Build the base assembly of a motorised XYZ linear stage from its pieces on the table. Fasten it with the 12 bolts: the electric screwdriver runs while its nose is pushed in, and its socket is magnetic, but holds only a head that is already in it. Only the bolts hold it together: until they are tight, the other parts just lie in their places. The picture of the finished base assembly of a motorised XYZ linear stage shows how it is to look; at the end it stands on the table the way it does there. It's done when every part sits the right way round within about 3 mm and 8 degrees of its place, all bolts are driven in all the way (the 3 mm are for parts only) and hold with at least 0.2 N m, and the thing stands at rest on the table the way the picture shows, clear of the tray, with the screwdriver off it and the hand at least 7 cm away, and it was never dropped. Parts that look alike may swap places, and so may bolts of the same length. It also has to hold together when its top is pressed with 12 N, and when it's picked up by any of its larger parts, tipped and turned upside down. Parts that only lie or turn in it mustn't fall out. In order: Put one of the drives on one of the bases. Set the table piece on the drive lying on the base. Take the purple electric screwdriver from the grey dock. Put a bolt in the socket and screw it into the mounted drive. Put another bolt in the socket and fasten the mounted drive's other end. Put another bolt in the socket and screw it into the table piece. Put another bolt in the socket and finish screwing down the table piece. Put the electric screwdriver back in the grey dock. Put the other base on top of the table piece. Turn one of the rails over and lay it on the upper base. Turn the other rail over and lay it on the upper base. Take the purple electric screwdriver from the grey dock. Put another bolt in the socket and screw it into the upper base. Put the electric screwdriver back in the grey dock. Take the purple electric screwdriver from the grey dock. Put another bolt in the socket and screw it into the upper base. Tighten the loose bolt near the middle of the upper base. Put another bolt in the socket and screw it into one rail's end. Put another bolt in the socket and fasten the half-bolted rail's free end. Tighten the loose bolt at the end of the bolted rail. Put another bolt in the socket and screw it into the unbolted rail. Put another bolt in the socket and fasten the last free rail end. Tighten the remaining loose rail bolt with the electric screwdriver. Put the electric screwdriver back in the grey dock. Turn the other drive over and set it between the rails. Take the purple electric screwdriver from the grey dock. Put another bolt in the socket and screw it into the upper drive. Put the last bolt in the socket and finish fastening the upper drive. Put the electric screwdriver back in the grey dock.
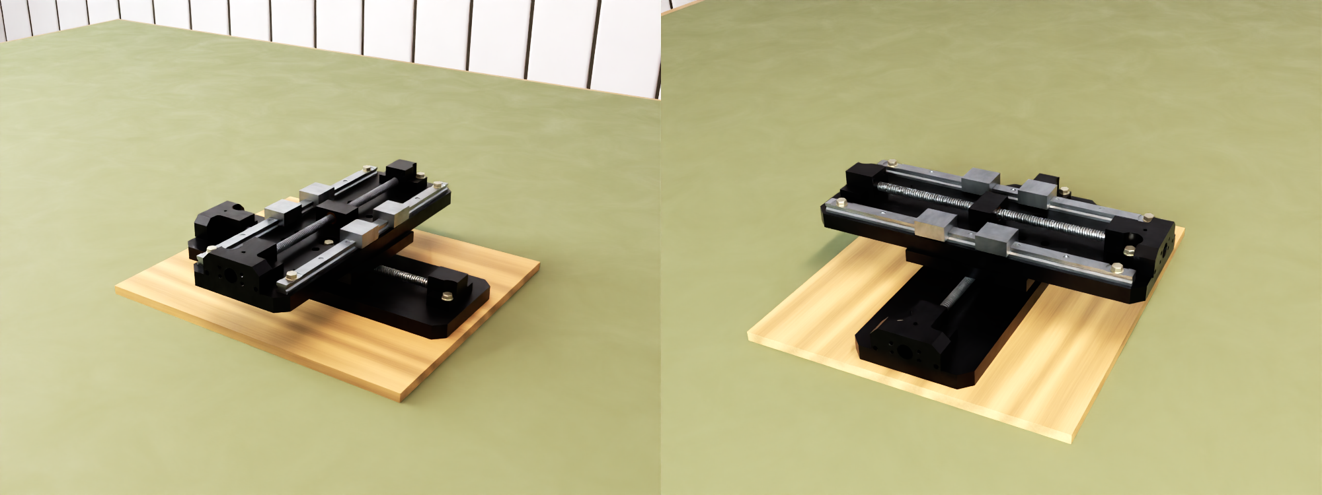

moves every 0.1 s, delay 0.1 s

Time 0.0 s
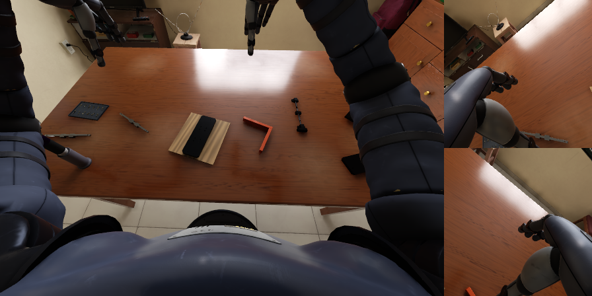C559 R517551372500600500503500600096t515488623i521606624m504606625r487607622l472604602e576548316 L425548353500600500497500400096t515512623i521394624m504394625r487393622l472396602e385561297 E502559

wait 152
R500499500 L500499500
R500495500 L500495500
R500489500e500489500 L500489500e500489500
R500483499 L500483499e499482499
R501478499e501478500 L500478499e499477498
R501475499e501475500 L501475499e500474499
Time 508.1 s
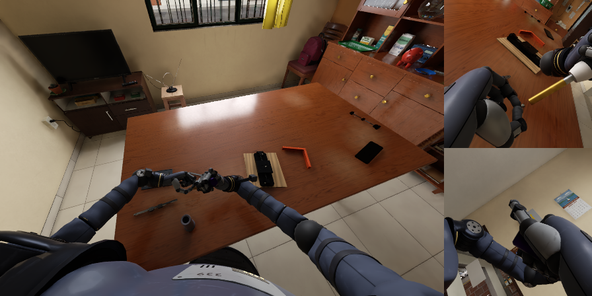C550 R482612296457467416445436553000t567596577i521535577m505531569r489529563l473539571e563622269 L467653318575540447443497418000t518459606i519447607m507455563r490457556l478458551e390613254 E509550

L501500500502497498500
L501500499503495498500t500497499
L500500499504493498500
L500500499505491497500
L500501499506490497500
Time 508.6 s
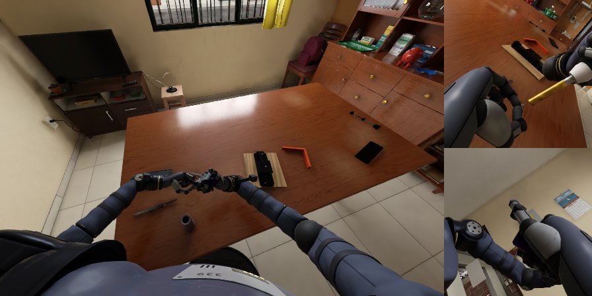C550 R482612296457467416445436553000t567596577i521535577m505531569r489529563l473539571e563622269 L467653319580540456451503413000t518459606i519447607m507455563r490457556l478458551e390614249 E509550

L500500499507490496500
L500500499507490496500
L500500499506489496500
L500500499506489496500
L501500499506489496500
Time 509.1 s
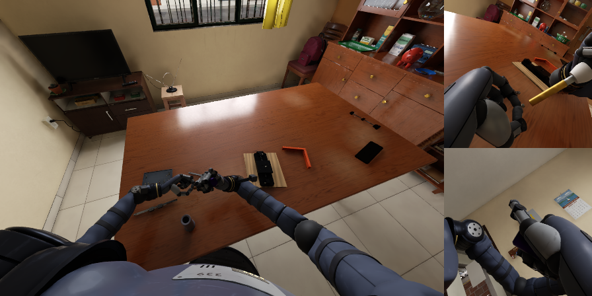C550 R482612296457467416445436553000t566596577i521535577m505531569r489529563l473539571e563622269 L467653319589539475467516407000t518459606i519447607m507455563r490457556l478458551e395617237 E509550

L501500499506490497500
L500501499506490497500
L500500499506490497500
L500500499506491497500
L500500499506491497500
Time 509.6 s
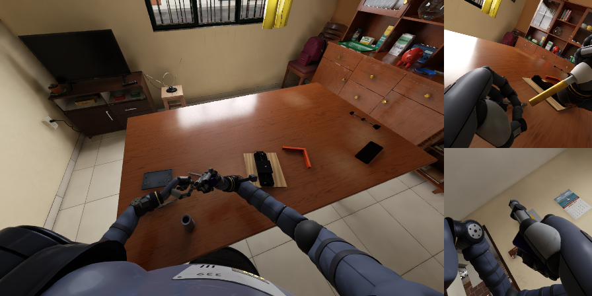C550 R482612296457467416445436553000t566596577i521535577m505531569r489529563l473539571e563622269 L467653320594535497487528405000t518459606i519447607m507455563r490457556l478458551e404621225 E509550

L501500499505492497500
L501500499504492497500
L500500500504493497500
L499500500504494498500
L500500500503496498500
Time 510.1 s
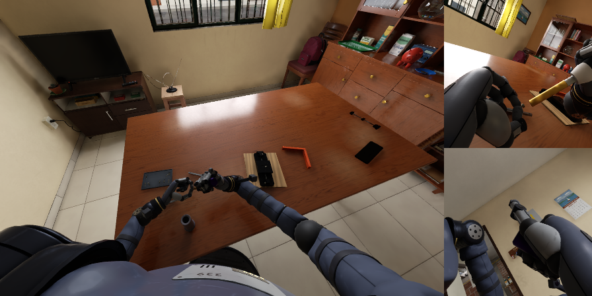C550 R482612296457467416445436553000t566596577i521535577m505531569r489529563l473539571e563622269 L467653320594529515504537407000t518459606i519447607m507455563r490457556l478458551e416624218 E509550

L500500500502497499500
hold
L500500499
hold
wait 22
L500500499500500498500
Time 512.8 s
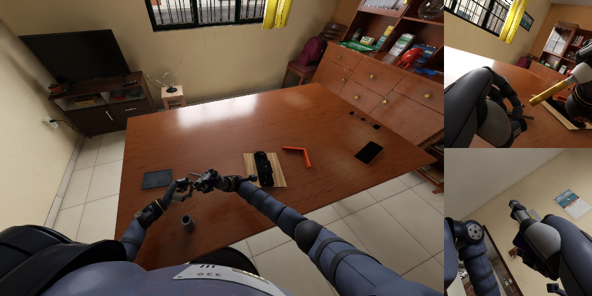C550 R482612296457467416445436553000t566596577i521535577m505531569r489529563l473539571e563622269 L467653320594528520507539408000t518459606i519447607m507455563r490457556l478458551e420625216 E509550

L501500497500501496500
L502499497501502495500
L502498498503503495500
L501497499503504495500
L501497499503503495500
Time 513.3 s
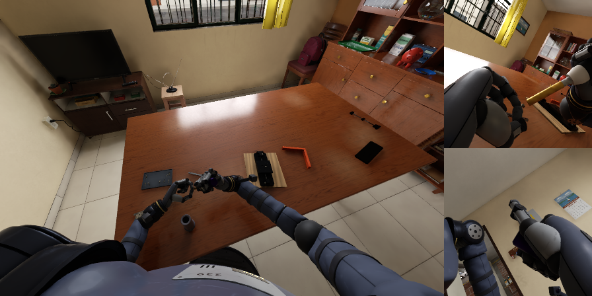C550 R482612296457467416445436553000t566596577i521535577m505531569r489529563l473539571e563622269 L468653319597520517507541409000t518459606i519447607m507455563r490457556l478458551e421626217 E509550

L501498499502502496500
L502498499502502497500
hold
L501499500
L501499500
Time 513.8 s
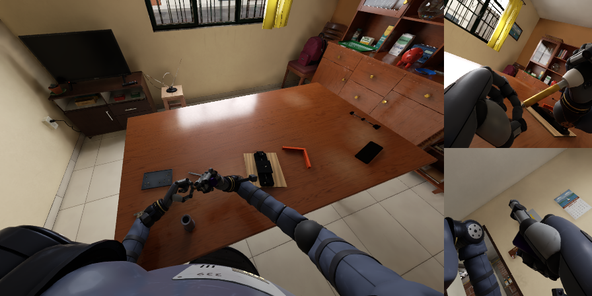C550 R482612296457467416445436553000t566596577i521535577m505531569r489529563l473539571e563622269 L468651319598514514507544410000t518459606i519447607m507455563r490457556l478458551e423627219 E509550

L502499500
Le496499501
hold
L501500500
L501500501
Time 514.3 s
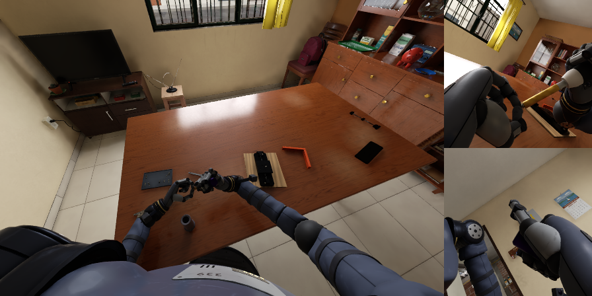C550 R482612296457467416445436553000t566596577i521535577m505531569r489529563l473539571e563622269 L469651319598514514507544410000t518459606i519447607m507455563r490457556l478458551e422627220 E509550

L501500500499500501500
L500499500498498503500
L499499499497497505500
L499499499497496506500
Rl500500497 L500499499497496505500
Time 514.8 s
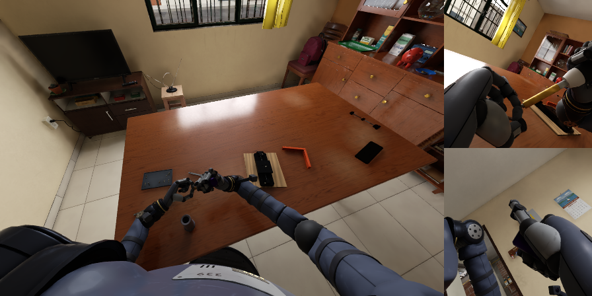C550 R482612296457467416445436553000t566596577i521535577m505531569r489529563l473539571e563622269 L469651319597520516507541409000t518459606i519447607m507455563r490457556l478458551e421626218 E509550

L500499499497496505500
L500499499497498504500
L500499499497501503500
L500499500497504502500
L499499500497505502500
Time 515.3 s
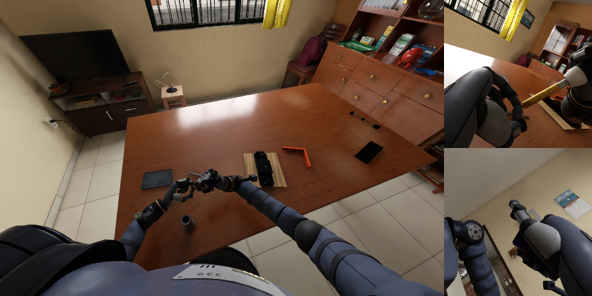C550 R482612296457467416445436553000t566596577i521535577m505531568r489529563l473538571e563622269 L469651319594528518507536407000t518459606i519447607m507455563r490457556l478458551e418624215 E509550

L500500500496507502500
L500500501495508502500
L500500501495509502500
L500500501495509503500
L500500501495509503500
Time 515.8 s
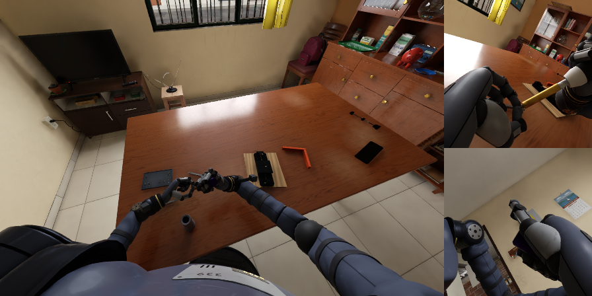C550 R482612296457467416445436553000t566596577i521535577m505531568r489529563l473538571e563622269 L469652319595532502492529405000t517459606i519447607m507455563r490457556l478458551e408622221 E509550

Rm500502494 L500499501495509503500
L501499500495509503500
L500499500494509503500
Rr500502495 L500499500494510503500
L500499501495510503500
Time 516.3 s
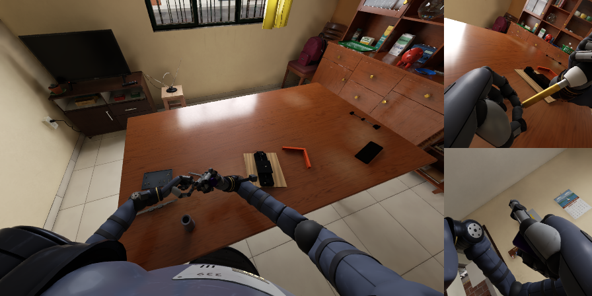C550 R482612296457467416445436553000t566596577i521535577m505531568r489529563l473538571e563622269 L469651318592536482475518405000t517460606i519447607m507455563r490457556l478458551e397618231 E509550

L500499501495509503500
L500499501495509504500
L500499501495509503500
L500500501495509503500t501496498
L500500500495509503500t501495497i501503500
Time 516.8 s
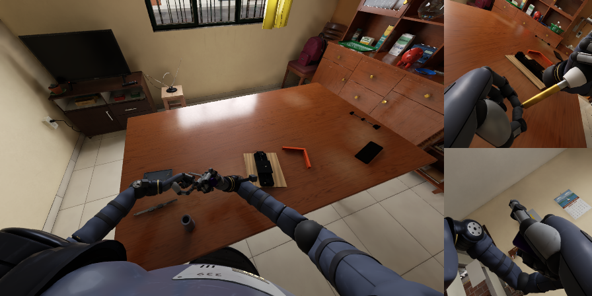C550 R482612296457467416445436553000t566596577i521535577m505531568r489529562l473538571e563622269 L468651318585538463458507410000t517460606i519448605m507455563r490457556l478458551e391615242 E509550

L501500500495509503500i501503499
L501500501494509503500
L500499500502497499500t500495497i500504498
hold
hold
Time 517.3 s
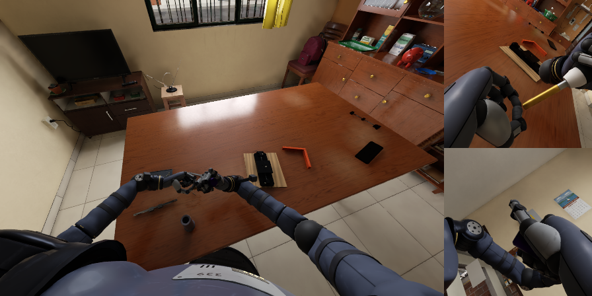C550 R482613296457467416445436553000t566596577i521535577m505531568r489529562l473538571e563621268 L468652317581538456452503412000t518459605i520448606m507455563r490457556l478458551e390614248 E509550

hold
hold
hold
L500500499
L498502500
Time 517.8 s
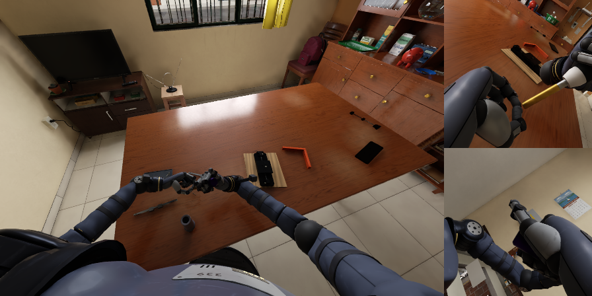C550 R482612296457467416445436553000t566596577i521535577m505531568r489529562l473538571e563621269 L468651318582539457452504412000t517459605i519448606m507455563r490457556l478458551e390614246 E509550

L497506501
L496508503
L495508503
L496505502
hold
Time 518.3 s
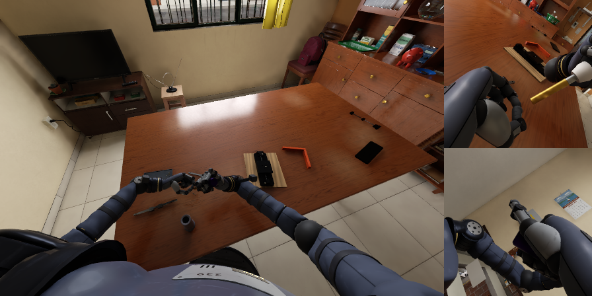C550 R482612296457467416445436553000t566596577i521535577m505531568r489529562l473538571e563622269 L466655319582538457453504412000t517459605i519448606m507455563r490457556l478458551e391615247 E509550

hold
hold
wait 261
R515499503499505498500 L498500503504503507500t501497498i501502499m500500501r500500501l500501501
R536498509497512495500 L495499508509507516500t500499499i500499500m500500502r500501502l500500503
R550498512495516493500 L494497512513508521500t500507501i499493501m500501506r500501505l501502507
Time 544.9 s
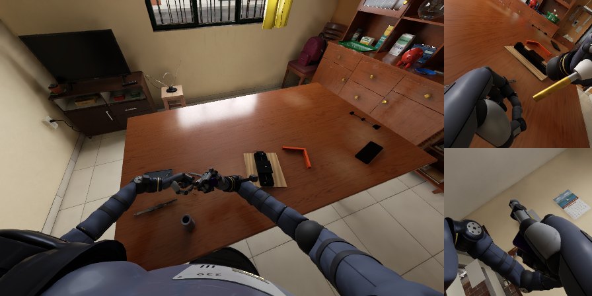C550 R484612297455467417446437555000t566596577i521535577m505531568r489529562l473538571e566622268 L466655319580542457451504413000t518459605i519448606m507455563r490457556l478458551e391614248 E509550

R553498513495517493500m500502494 L494497512514509523500t500508501i499492501m500503509r500502508l501502507
R551497513494517494500 L492499511515509522500i499493501m500502508
R548496513494517494500 L491500511516509521500i499497501m500501504r500501505
R548497511494517495500 L491501510516509521500m500499503r500500502l500500501
R550498510493517495500 L493502510517508520500m500499501
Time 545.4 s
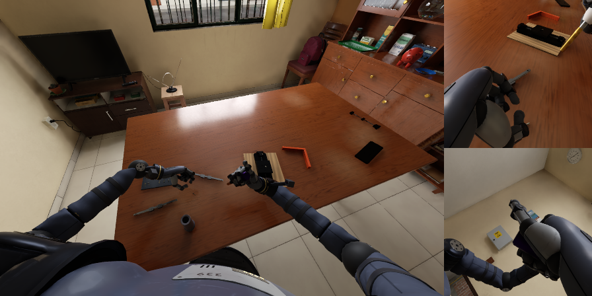C550 R509611305428467439459450576000t566596577i521535577m505531568r489528562l473538571e593619253 L460656325548579462436502423002t518466606i518440608m507458573r490460565l479461559e383605258 E509550

R552499509493517495500 L494504509516508518500m500499501
R552498510493517496500e529485468 L494506508515507516500
R551497511492517497500m500502494 L495505506512506512500
R550496512492517497500 L496504503508504508500
R550496513492517497500 L498501502
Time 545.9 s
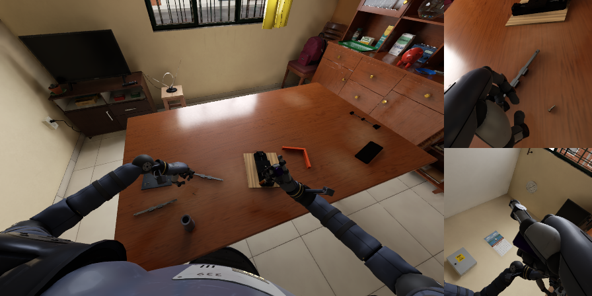C550 R536610312410468470482464591000t566596577i521535577m505531568r489528562l473538571e610611237 L456659331516597482426500433004t518467606i518440608m507457574r490460566l479461560e381602263 E509550

R549497513492516498500r499502495
R549498512491516498500 L500500500
R548498510491517499500
R544498509492516499500m500502494r500502495
R539498508493514500500e507489482
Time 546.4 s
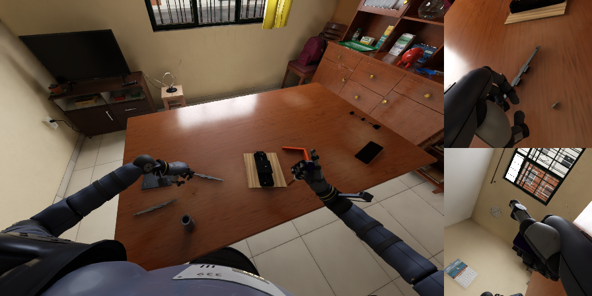C550 R563609320405470504511479597000t566597577i521535577m505531568r489528562l473538571e620601225 L455660332513598485425500434004t518467606i518440608m507457574r490460566l479461560e381602263 E509550

R529498506495511500500i501500494
R518499504497507500500
R508499502498503500500m500502494
Rl500500497
hold
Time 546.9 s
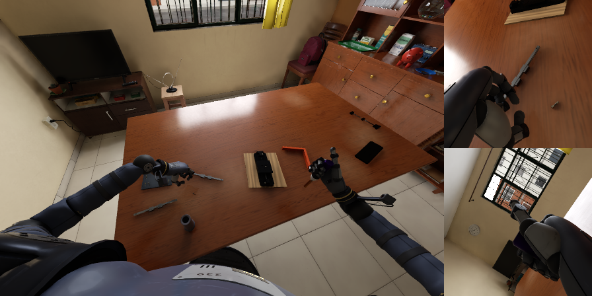C550 R577608324407471523527487595000t566597577i522534577m505531568r489528562l473538571e623597219 L455659332513598485425500434004t518467606i518440608m507457574r490460566l479461560e381602263 E509550

hold
Rm500502494
hold
R500500500500500499500
Ri500501494
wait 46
L501502498500498500500i500501499
L506508492500489501500t500499500i500501500
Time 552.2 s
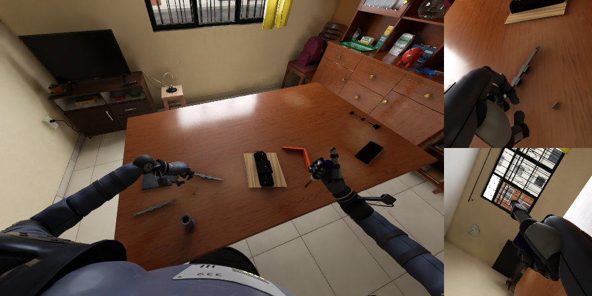C550 R577609324407471523527487595000t566597577i521534577m505531567r489528562l473538570e623597219 L455660332513598485425500434004t518467606i518440608m507457574r490460566l479461560e381602263 E509550

L511514485500481501500
L512515482501479500500
L510512484501482500500
L507508489501487500500
L503505494500492500500
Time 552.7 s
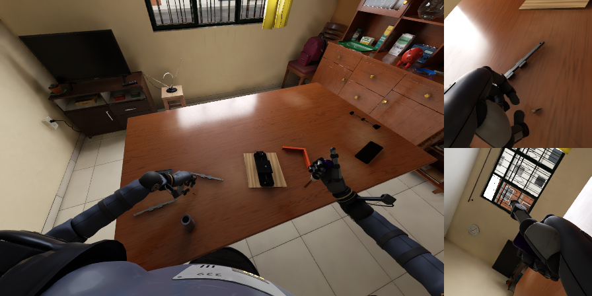C550 R577609324407471523527487595000t566597577i521534577m505531567r489528562l473538570e623597219 L460666325516598490448500414002t518466606i518440608m507457574r490460566l479461560e385608252 E509550

L501503497500496500500
hold
hold
hold
hold
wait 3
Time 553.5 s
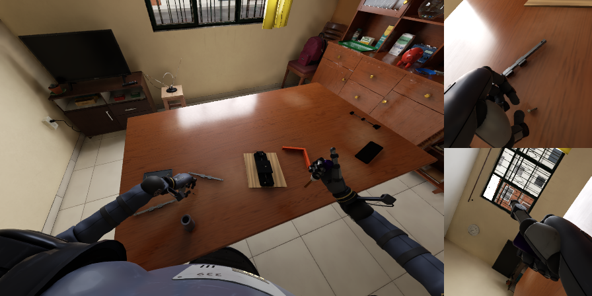C550 R577609324407471523527487595000t566597577i521534577m505531567r489528562l473538570e623597219 L461667324517598491453500412002t518466606i518440608m507457574r490460566l479461560e387611248 E509550

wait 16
L503505498
L507512496500501500500
L508514496
L505512498500501500500
L502509499
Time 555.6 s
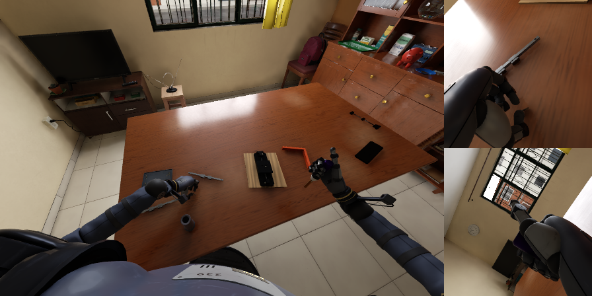C550 R577609324407471523527487595000t566597577i521534577m505531567r489528562l473538570e623597219 L463672322517598491452500412002t518466606i518440608m507457574r490460566l479461560e389613247 E509550

L501508499
L500505499
L500502499
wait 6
L500502500
hold
L500502499t500501500
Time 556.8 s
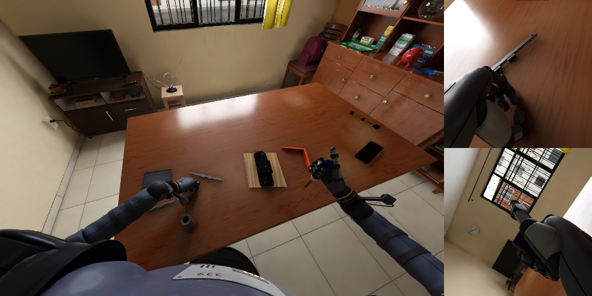C550 R577609324407471523527487595000t566597577i521534577m505531567r489528562l473538570e623597219 L464674322517598491452500412002t518466606i518441608m507457574r490460566l479461560e390614247 E509550

Lt500499499i500503499r500500499l500500499
L500503499t500496498i501505498m500500497r500500497l500500497
Lt500495497i501506497
Lt501495498m500500497r500500497l501499497
Li500503499m500500497r500500497l501499498
Lt500498500i500502500m500500497r500500497l501499498
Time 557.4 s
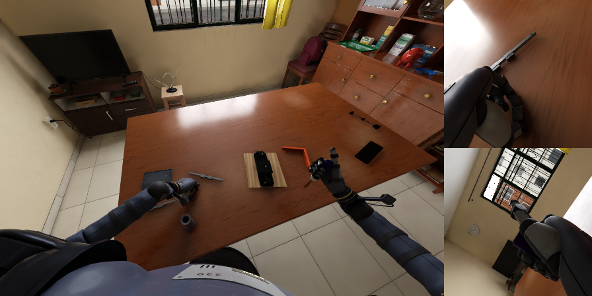C550 R577609324407471523527487595000t566597577i521534577m505531567r489528562l473538570e623597219 L464675322517598491452500412000t518461603i519446605m507457571r490460563l479460556e391614247 E509550

L500501500t500498500m500500497r500500497l500500498
L500502500t500497500i500502500m500500497r500500497l500500498
Lm500500497l500500498
Li501503500m500500497r500499498l500499498
hold
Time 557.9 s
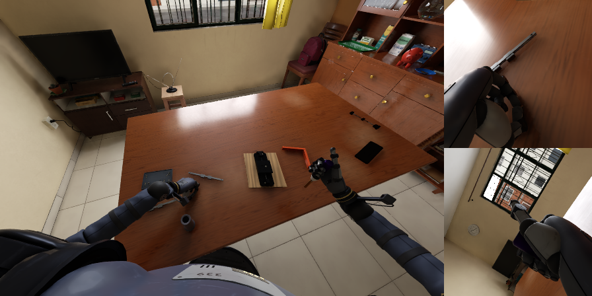C550 R577609324407471523527487595000t566597577i521534577m505531567r489528562l473538570e623597219 L464675322517598491452500412000t518460604i519447606m507457566r490460558l479459553e391614247 E509550

Lt500496499m500499498r499499498l500499499
Li500503499r499499499l500499499
hold
Lm500499499r500498499
hold
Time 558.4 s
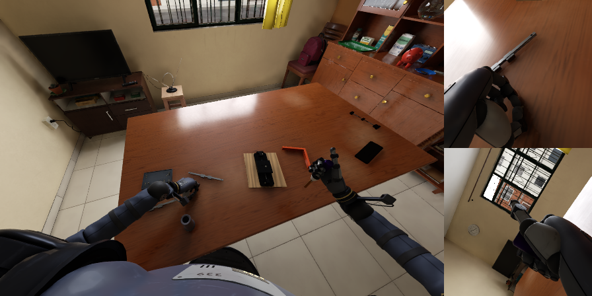C550 R577609324407471523527487595000t566597577i521534577m505531567r489528562l473538570e623597219 L464675322517598491452500412000t518460605i519447606m507456563r490458557l478458551e391614247 E509550

L499502500
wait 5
Le497497504
hold
L499501500
L500498500
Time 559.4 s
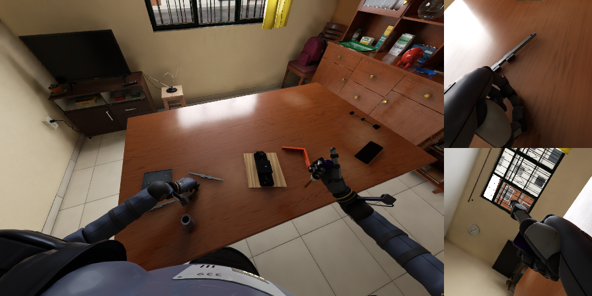C550 R577609324407471523527487595000t566597577i521534577m505531567r489528562l473538570e623597219 L464675322517598491452500412000t518460605i519447606m507455563r490457556l478458551e390614248 E509550

L500494500
L500490500t501495498i501505498
L499490500t500495498
L499492500
L500495500
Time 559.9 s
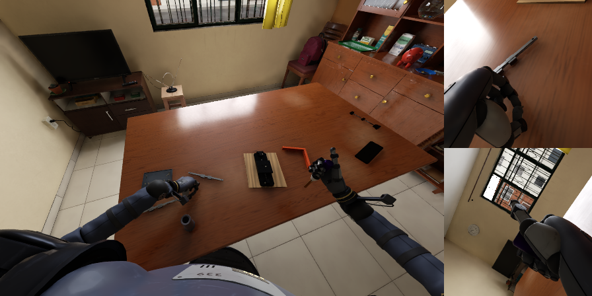C550 R577609324407471523527487595000t566597577i521534577m505531567r489528562l473538570e623597219 L464672322517598491452500412000t518460605i519447607m507455563r490457556l478458551e389613248 E509550

hold
hold
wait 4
L499499500500499500500
L494494502500494500500
L488489505500489500500
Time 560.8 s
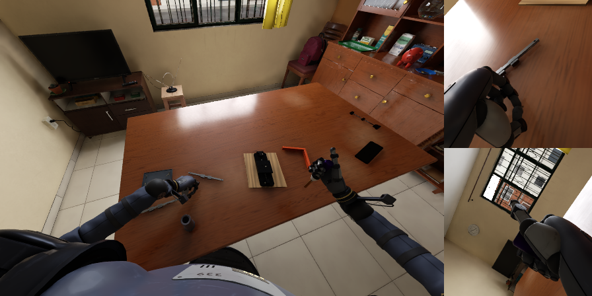C550 R577609324407471523527487595000t566597577i521534577m505531567r489528562l473538570e623597219 L463670322517598491453500412000t518460605i520447607m507455563r490457556l478458551e388612248 E509550

L485486506500487500500
L485485506500486500500
L486486506500486500500
L487487505500486500500
L486488506500487500500
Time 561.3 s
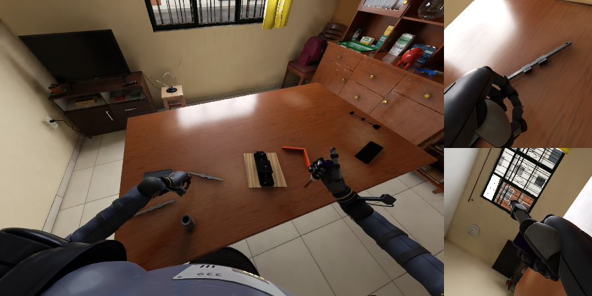C550 R577609324407471523527487595000t566597577i521534577m505531567r489528562l473538570e623597219 L457663325519598495474500403000t518460605i520447607m507455563r490457556l478458551e389613243 E509550

L486489506500487500500
L486491507500486500500
L486493506500486500500
L486494506500486501500
L487495506500486501500
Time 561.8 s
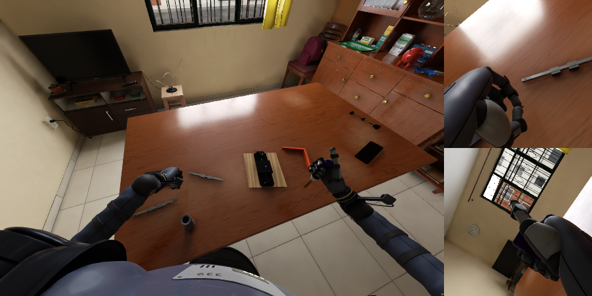C550 R577609324407471523527487595000t566597577i521534577m505531567r489528562l473538570e623597219 L449657329520598500502500400000t518460605i520447607m507455563r490457556l478458551e392616239 E509550

L487496506500487500500
L487498506500487500500t501495498i501505497
L486499506500486500500
L486499507500486500500
L487499506500487501500
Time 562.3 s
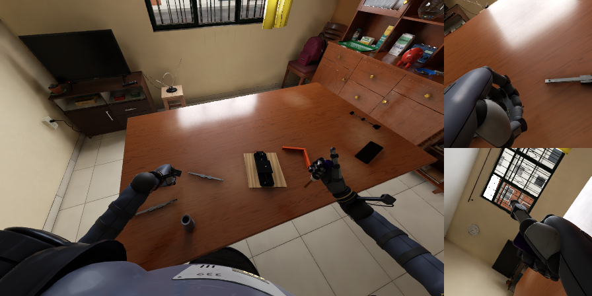C550 R577609324407471523527487595000t566597577i521534577m505531567r489528562l473538570e623597219 L442656332519598505525500403000t518460606i520447607m507455563r490457556l478458551e398620237 E509550

L487500506500486501500
L486500506500486500500
L486501506500486500500
L486501506500486500500
L486502506500487500500
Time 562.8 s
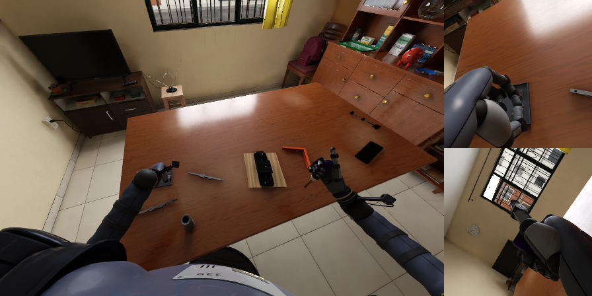C550 R577609324407471523527487595000t566597577i521534577m505531567r489528562l473538570e623597219 L434656336517598510551499414000t518460606i520447608m507455563r490457556l478458551e405624237 E509550

L486503506500487501500
L486504506500486501500e510505506
L487505507500486500500
L487506506500486500500
L487507506500486500500
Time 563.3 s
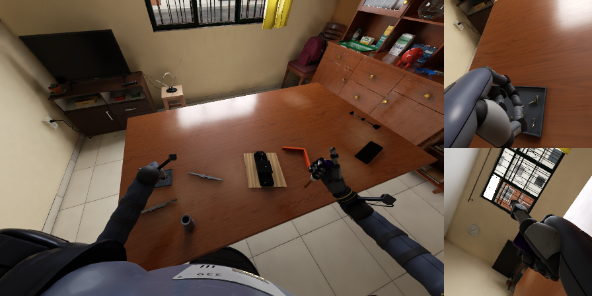C550 R577609324407472523527487595000t566597577i521534577m505531567r489528562l473538570e623597219 L427658340514598513571499429000t518460606i520447608m507455563r490457556l478458551e411627240 E509550

L487508506500486500500
L486509506500487500500
L486509506500487501500
L487510506500486501500
L488510506500486500500
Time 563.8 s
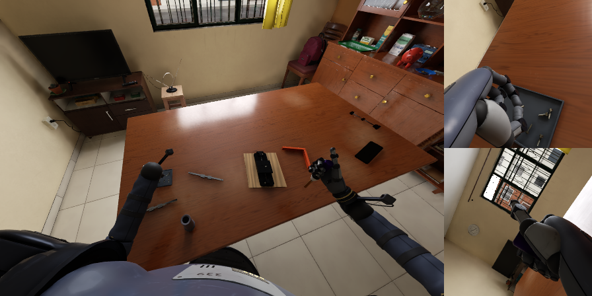C550 R577609324407472523527487595000t566597577i521534577m505531567r489528562l473538570e623597219 L419663343510598517586500449000t518460606i520447608m507455563r490457556l478458551e418629243 E509550

L488512506500487500500
L489514505500489500500
L493516503500493500500
L497515501e500500501
L499509500
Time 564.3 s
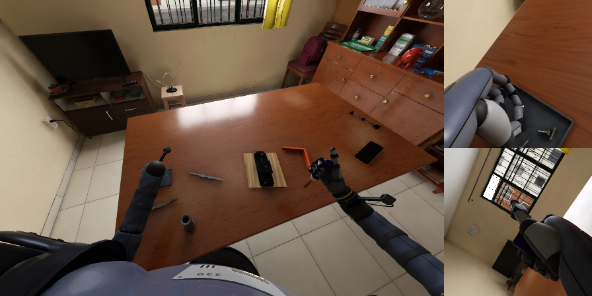C550 R577609324407471523527487595000t566597577i521534577m505531567r489528562l473538570e623597219 L414670346507598518594499467000t518460606i520447608m507455563r490457556l478458551e423631248 E509550

L500503499
hold
hold
hold
Lt501496497
hold
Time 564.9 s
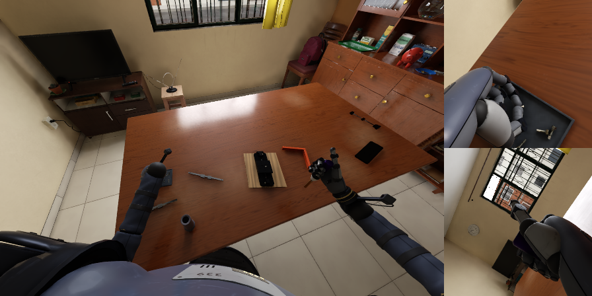C550 R577609324407471523527487595000t566597577i521534577m505531567r489528562l473538570e623597219 L414672346507598518594499466000t518460606i520447608m507455563r490457556l478458551e423631248 E509550

L499502500
L499504500i500505496
L499504500
L500503500
Lt501495498
